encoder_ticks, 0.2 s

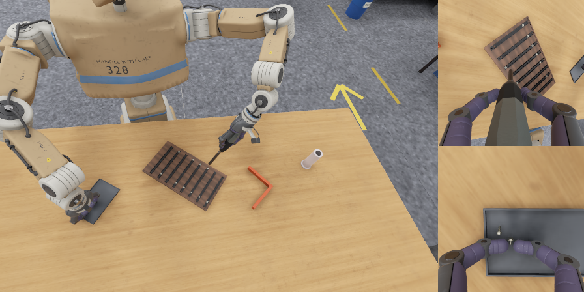R joints 95 15 -121 54 -73 19 -1, 479 -292 761, -9 -9 -99, -66 75 -1, 5, tips 0 -11 129, 0 11 130. L joints 124 42 -124 94 -51 34 -113, 453 238 935, 5 -42 -90, 12 -90 43, 23, tips 0 19 145, 0 -21 146. Torso joints 421. Base. Camera 794 -9 1637, -42 27 -86, 35 93 12
3128,2216,668,2664,1218,2262,2039,5,0,-11,129,0,11,130,3460,2523,636,3117,1464,2440,767,23,0,19,145,0,-21,146,421,0,0,2048

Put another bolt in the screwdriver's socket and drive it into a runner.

3126,2215,667,2662,1219,2263,2038,7,0,-12,132,0,12,132,3461,2522,635,3116,1464,2441,767,8,0,-3,136,0,13,130,421,0,0,2048
